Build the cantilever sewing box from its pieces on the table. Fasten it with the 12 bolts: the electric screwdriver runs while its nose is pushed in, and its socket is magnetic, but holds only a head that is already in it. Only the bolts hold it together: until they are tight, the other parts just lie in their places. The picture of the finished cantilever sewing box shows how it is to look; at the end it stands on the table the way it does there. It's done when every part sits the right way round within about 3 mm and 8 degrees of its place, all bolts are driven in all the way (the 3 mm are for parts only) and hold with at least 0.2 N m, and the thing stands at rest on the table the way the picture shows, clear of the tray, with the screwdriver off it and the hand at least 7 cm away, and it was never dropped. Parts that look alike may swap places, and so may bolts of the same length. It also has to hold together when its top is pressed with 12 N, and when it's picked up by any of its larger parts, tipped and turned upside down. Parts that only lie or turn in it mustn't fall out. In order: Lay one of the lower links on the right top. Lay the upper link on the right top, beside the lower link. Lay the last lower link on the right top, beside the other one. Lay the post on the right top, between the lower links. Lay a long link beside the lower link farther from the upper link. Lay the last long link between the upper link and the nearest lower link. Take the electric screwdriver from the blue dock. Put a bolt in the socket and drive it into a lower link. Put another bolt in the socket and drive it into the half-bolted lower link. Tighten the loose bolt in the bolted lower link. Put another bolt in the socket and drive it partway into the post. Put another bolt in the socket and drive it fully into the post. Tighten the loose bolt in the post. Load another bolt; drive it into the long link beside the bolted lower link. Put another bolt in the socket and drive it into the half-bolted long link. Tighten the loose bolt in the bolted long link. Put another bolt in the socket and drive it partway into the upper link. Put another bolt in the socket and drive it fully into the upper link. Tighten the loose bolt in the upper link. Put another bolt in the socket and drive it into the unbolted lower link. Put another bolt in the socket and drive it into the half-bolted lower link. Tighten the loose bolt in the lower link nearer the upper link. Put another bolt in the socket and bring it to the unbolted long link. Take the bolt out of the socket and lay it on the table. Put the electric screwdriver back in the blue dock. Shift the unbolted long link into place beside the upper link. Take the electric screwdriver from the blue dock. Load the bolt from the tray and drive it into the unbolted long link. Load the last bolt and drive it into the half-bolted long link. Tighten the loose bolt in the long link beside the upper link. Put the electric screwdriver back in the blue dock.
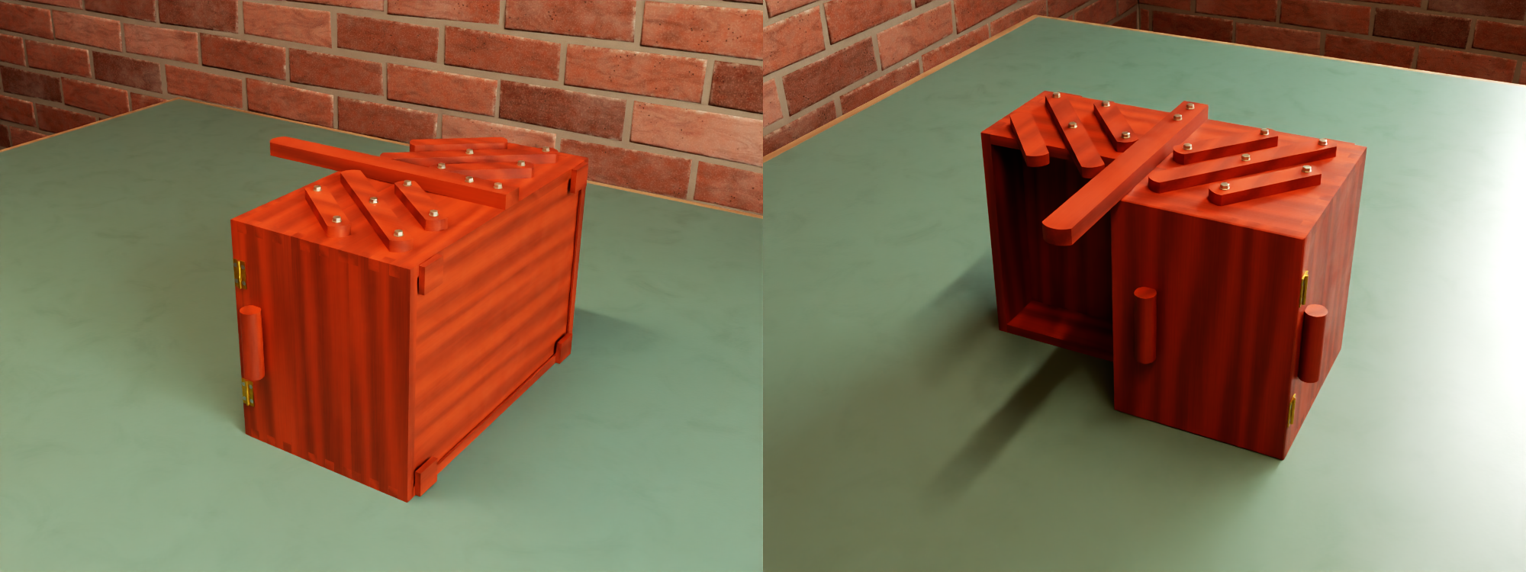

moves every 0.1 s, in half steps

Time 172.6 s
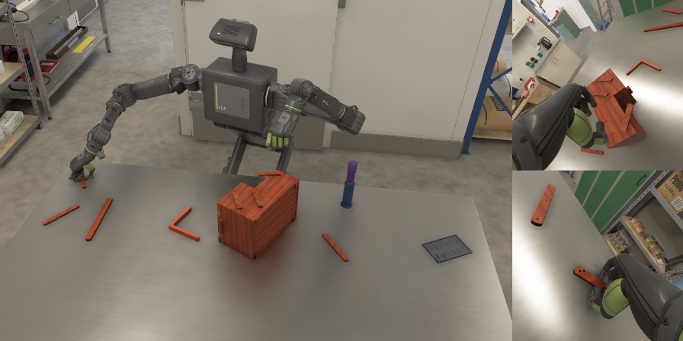C537 R322835679499600500407499463004t518534605i518562606m506544564r490542558l478542552e355780765 L520755628500600499562501578018t517476606i517430608m507457574r490460566l479461559e590753670

R501502502i500495499
hold
Rt500505499
Ri501495499
Rt500505498
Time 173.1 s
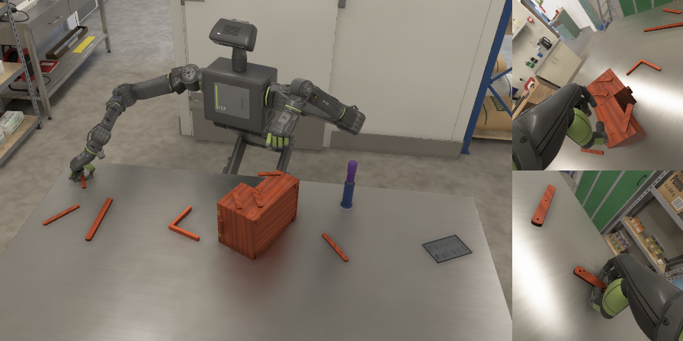C537 R322835679499600500407499463005t518534606i518562607m506545563r489543556l478542551e355780765 L520755627500600499562501578018t517476606i517430608m507457574r490460566l479461559e590753670

Re524570498
Ri501494498
Rt500505498
hold
hold
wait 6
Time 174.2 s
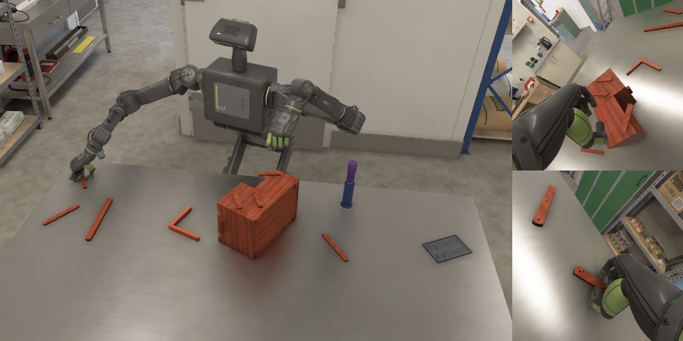C537 R322835679500600500407500463005t518533606i518561607m506545563r489543556l478542551e358788765 L520755627500600499562501578018t517476606i517430608m507457574r490460566l479461559e590753670

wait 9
Rt501506498
hold
hold
L497498503501500502500
R500500503 L493498504504496502500
R500494503 L485498504509494505500
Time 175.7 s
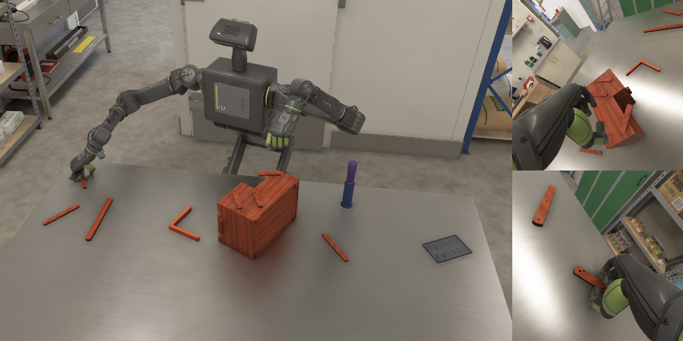C537 R322835679500600500407500463005t518534606i518561607m506545563r489543556l478542551e358788765 L520755628499600500562500579018t517476606i517430608m507457574r490460566l479461559e590752670

R500488503 L477496503515490509500
R498472501499500498500 L473496504519486510500
R498442501 L469498507520484512500
R507420499497494497500 L468498508523484512500
R526412497491480495500 L466498510524484514500
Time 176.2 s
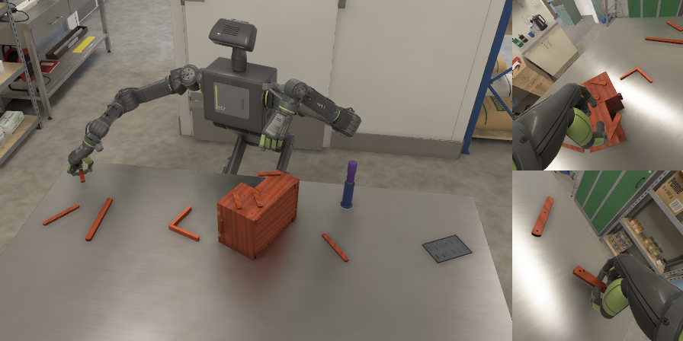C537 R322827679501600500407500463004t518534606i518561607m506545563r489543556l478542551e356785765 L512754629490598516553492585018t517476606i517430608m507457574r490460566l479461559e585752665

R543420493482468491500 L464496509526482515500
R556436490475458489500 L465496508526482515500
R561450486473454486500 L465498508524484514500
R563454485472450485500 L465498508524482514500
R561454483472450485500 L465498508523482515500
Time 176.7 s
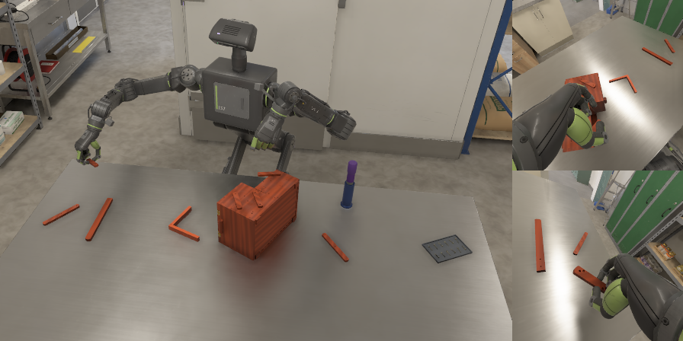C537 R335809675513598483425498433004t518534606i518561607m506545563r489543556l478542551e355778776 L502754632473590535541477588018t517476606i517430608m507457574r490460566l479461559e580752660

R561454483473452486500 L465498508523482515500
R564454483470452486500 L466498510526484515500
R563454482470452486500 L466500510524484514500
R561454483470452486500 L466500510524482514500
R562454480469452487500 L464500509526482515500
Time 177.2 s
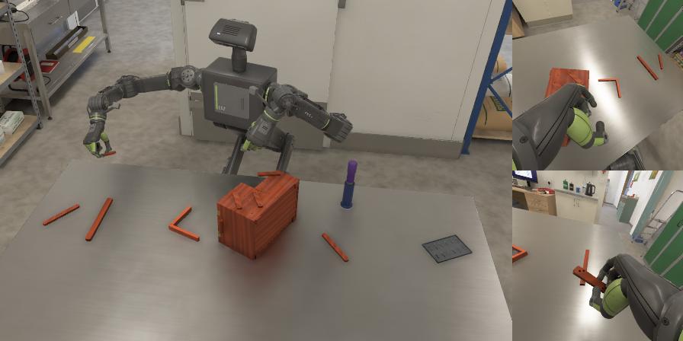C537 R353797670535588469461484409004t518534606i518561607m506545563r489543556l478542551e355778779 L491753635456575549530461587018t517476606i517430608m507457574r490460566l479461559e576753658

R563456479465454490500 L464500509526482515500
R566454479464456491500e509540470 L466498510524482514500e496502498
R566454482462458492500t500505498 L468498511524484514500
R568452482458460493500 L466498512523484515500
R568454482456462494500 L466500512523482515500
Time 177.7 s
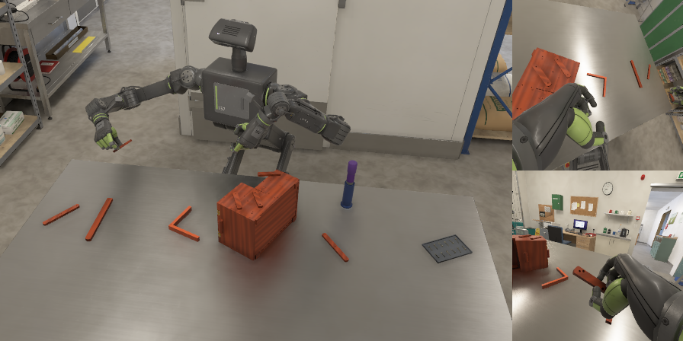C537 R373783663558571461500452412004t518534606i518561607m506545563r489543556l478542551e358789771 L479753637437554556522444580018t517476606i517430608m507457574r490460566l479461559e575755657

R568454482455464496500 L466500512526482515500
R568454482453466497500 L466502512526482515500
R568456482452470498500 L466500512524484514500
R567456484449474498500 L466500512524484514500
R566458482448476496500 L465500514524482514500
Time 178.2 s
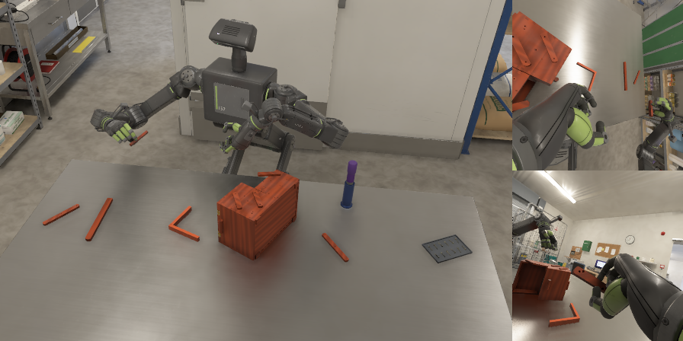C537 R391770658572551453521419445004t518534606i518561607m506545563r489543556l478542551e367803754 L469752640422531554518429568018t517476606i517430608m507457574r490460566l479461559e573758656

R564458481448478496500 L463500515524482514500
R566460482446478498500i501494497e551524427 L462498513526482515500
R566460482446480498500 L460500515526484515500
R566458482446480498500 L457500517523484515500
R563458482446480498500 L457500520520484512500
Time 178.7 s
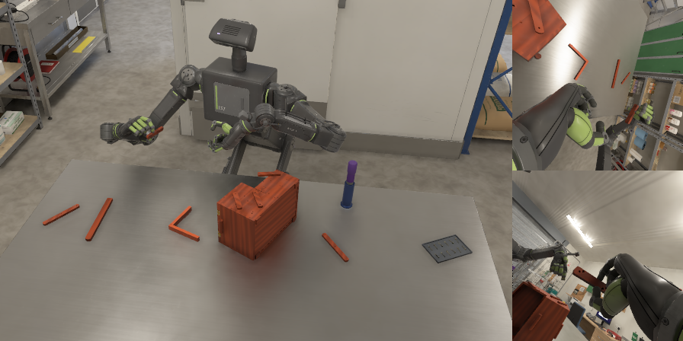C537 R409758652583524450526403495004t518534606i518561607m506545563r489543556l478542551e382810733 L458752644411509545519417552018t517476606i517430608m507457574r490460566l479461559e571761654

R564458483446480498500 L457500520515488509500
R567460481449480498500 L457498520511492507500
R572464477452482498500 L458498519
R571470475462486498500 L463496518501498502500
R562482477479492499500 L467498517
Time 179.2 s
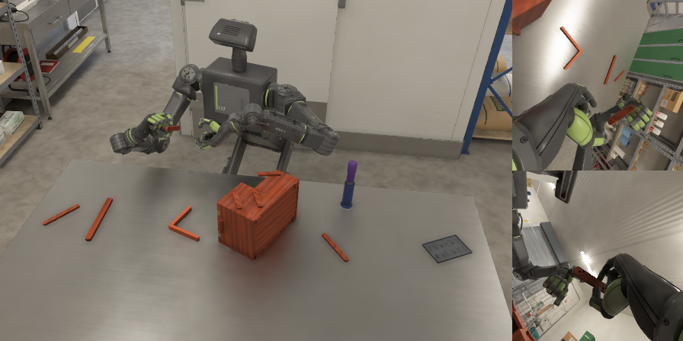C537 R428748646591502459520412542004t518534606i518561607m506545563r489543556l478542551e397805712 L446752648408500540520413546018t517476606i517430608m507457574r490460566l479461559e564762651

R548492483493498501500 L472500516
R534496488e511496491 L476498512
R522496492 L484498508
R509498498
hold
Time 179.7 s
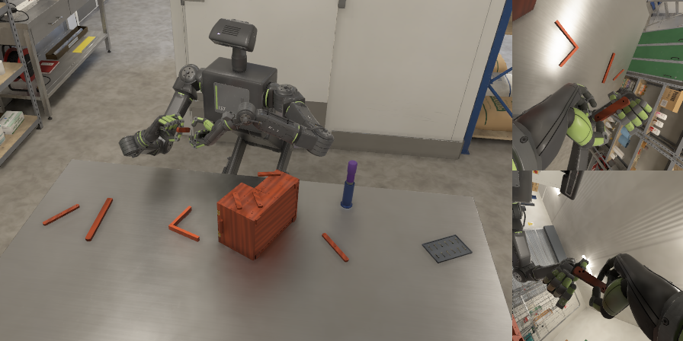C537 R437747642592501460520413545004t518534606i518561607m506545563r489543556l478542551e401803709 L441752650408500540520413546018t517476606i517430608m507457574r490460566l479461559e559761649

hold
hold
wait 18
L495498504500502500500
L491498505502504499500
L488500507502504499500e488492495
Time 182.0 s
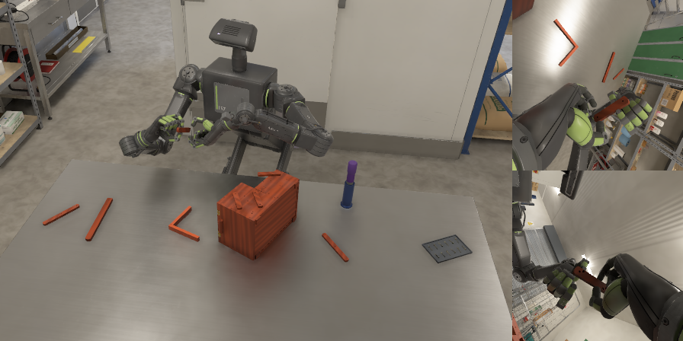C537 R437747642592501460520413545004t518534606i518561607m506545563r489543556l478542551e401803709 L440752650409500541520413545018t517476606i517430608m507457574r490460566l479461559e558761649

Re500500500 L485500510500504497500
L485498510e482498494
L484494508500502500500
L488502507
L492496506
